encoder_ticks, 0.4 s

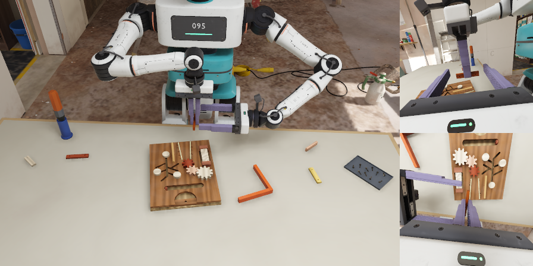R joints 81 14 -82 108 -96 98 92, 360 -2 158, 0 0 -100, 0 -100 0, 8. L joints 44 59 -80 107 -8 42 -121, 361 29 177, 0 -100 0, -100 0 0, 104. Torso joints 354. Base. Camera 1364 76 975, -75 -4 -66, -6 100 0
2972,2212,1118,3273,953,3166,3095,8,2550,2716,1142,3265,1956,2529,673,104,354,0,0,2048

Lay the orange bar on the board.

2972,2212,1118,3273,953,3166,3095,6,2527,2685,1141,3234,1949,2530,652,89,354,0,0,2048
